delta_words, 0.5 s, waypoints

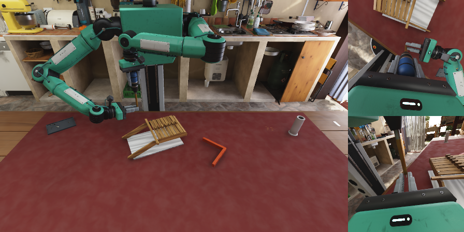R -210 584 855, 84 16 51, 52 -1 -85, 12. L -201 427 859, 0 100 0, -85 0 -52, 36. Base. Camera 700, 0 60 80, 100 -1 0

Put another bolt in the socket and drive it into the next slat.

R left 4 near 2 L right 2 up 7 away 2 tipaway 0 close 36 B500500500
